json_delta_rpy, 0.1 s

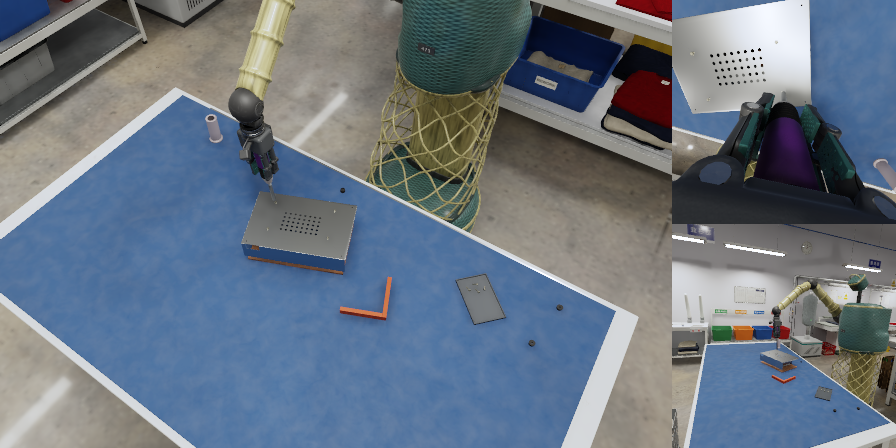R 851 -156 1013, -4 7 -100, 0 -100 -7, 35. Base. Camera 1575 585 2132, -49 -33 -81, -56 83 -1

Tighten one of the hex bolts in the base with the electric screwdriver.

{"arm": {"position": {"x": -0.6, "y": 0.6, "z": -3.0}, "grip": 0.22}}
